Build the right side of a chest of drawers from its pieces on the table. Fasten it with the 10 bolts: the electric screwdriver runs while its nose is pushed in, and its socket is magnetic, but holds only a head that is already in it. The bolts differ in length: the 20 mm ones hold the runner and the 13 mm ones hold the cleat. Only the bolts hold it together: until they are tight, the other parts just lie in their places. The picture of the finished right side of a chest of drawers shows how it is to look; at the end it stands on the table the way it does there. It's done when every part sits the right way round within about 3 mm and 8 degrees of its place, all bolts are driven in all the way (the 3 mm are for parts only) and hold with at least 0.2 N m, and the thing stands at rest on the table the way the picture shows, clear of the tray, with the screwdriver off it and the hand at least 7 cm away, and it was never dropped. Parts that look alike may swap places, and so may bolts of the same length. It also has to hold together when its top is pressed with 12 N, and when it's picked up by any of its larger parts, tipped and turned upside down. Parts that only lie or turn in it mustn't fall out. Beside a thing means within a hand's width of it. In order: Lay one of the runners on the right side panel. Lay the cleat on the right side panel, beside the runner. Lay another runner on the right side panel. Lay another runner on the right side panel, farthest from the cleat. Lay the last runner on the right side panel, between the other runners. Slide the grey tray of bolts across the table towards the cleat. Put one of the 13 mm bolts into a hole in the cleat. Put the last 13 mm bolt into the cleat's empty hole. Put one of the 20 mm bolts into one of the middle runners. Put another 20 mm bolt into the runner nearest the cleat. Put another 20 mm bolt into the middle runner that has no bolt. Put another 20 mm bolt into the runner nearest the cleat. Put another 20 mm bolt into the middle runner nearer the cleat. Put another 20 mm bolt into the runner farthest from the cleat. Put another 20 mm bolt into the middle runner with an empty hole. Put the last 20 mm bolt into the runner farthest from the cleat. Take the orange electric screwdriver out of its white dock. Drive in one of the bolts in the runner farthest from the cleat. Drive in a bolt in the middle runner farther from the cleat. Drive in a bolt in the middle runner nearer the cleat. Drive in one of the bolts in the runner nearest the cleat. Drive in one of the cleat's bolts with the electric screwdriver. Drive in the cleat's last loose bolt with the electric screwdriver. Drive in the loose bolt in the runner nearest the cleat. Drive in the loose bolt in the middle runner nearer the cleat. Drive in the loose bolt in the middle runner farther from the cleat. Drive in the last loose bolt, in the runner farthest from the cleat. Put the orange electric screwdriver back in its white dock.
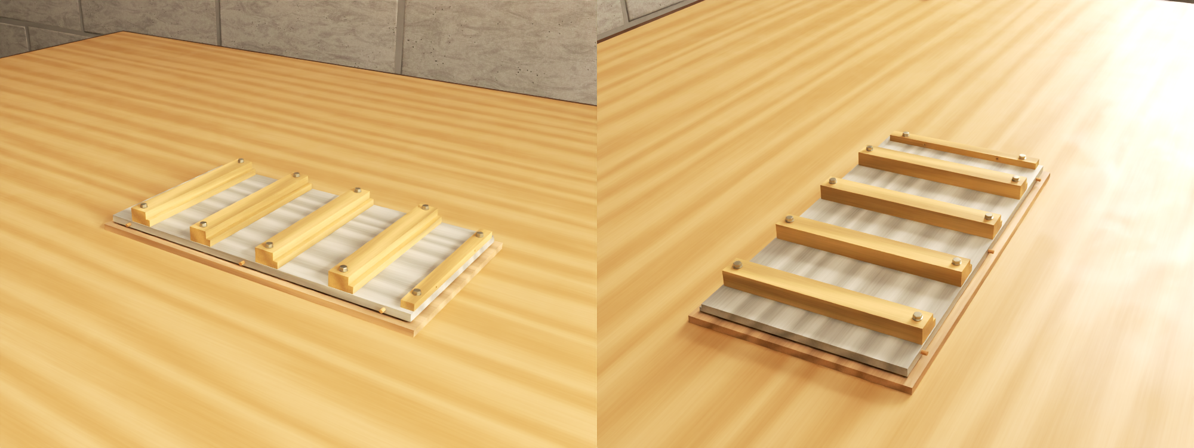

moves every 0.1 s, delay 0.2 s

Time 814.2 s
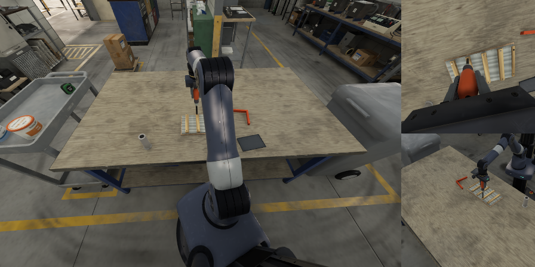C553 R494632415501600497599499512034e511554336

hold
R500505499
hold
hold
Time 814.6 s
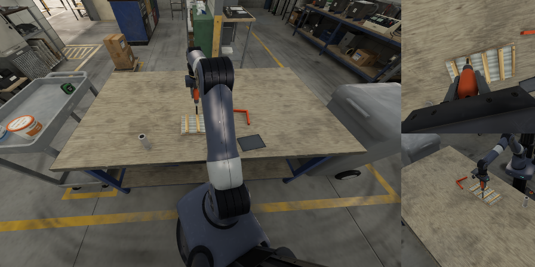C553 R494632415501600497599499512034e511554336

hold
hold
hold
hold
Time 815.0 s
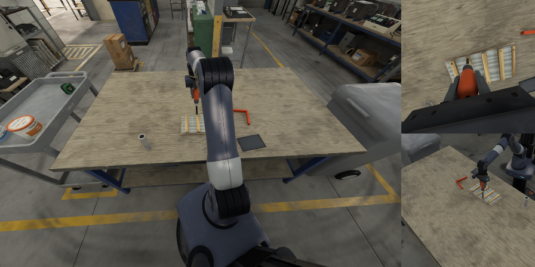C553 R494632415501600497599499512034e511554336

hold
R501505499
hold
hold
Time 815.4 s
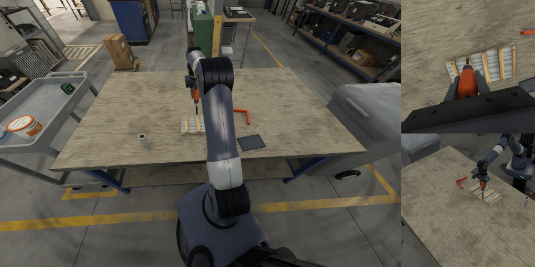C553 R494632415501600497599499512034e511554336

hold
hold
hold
hold
